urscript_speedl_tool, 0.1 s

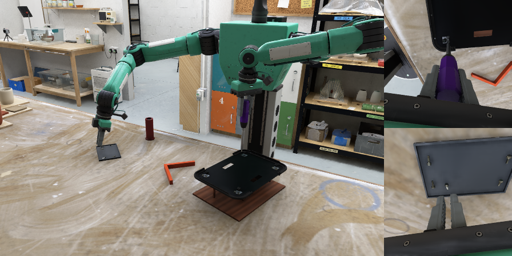R -422 610 1298, -23 97 -12, 47 0 -88, 9. L 200 387 1105, -2 100 4, -87 0 -49, 29. Base. Camera 650, 0 38 92, 100 -1 0

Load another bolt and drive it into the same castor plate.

speedl(in_tool([-0.001, -0.003, 0.006, 0.00, 0.00, 0.00]), a=5) # right
rq_move(233) # right
speedl(in_tool([0.003, -0.005, 0.005, 0.00, 0.00, 0.00]), a=5) # left
rq_move(255) # left
set_base([0.000, 0.000, 0.00])
